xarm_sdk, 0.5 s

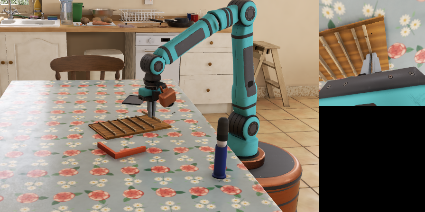R 658 -62 802, -1 0 -100, -99 16 1, 5. Base. Camera 1827 1266 1395, -64 -70 -30, -74 67 3
arm.set_servo_cartesian([657.9, -62.0, 802.4, 179.6, 0.2, -99.3])
arm.set_gripper_position(41)
base.move(0.0, 0.0, 0.0)

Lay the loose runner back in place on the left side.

arm.set_servo_cartesian([653.6, -61.4, 795.5, 179.5, 0.0, -99.6])
arm.set_gripper_position(46)
base.move(0.0, 0.1, 0.0)
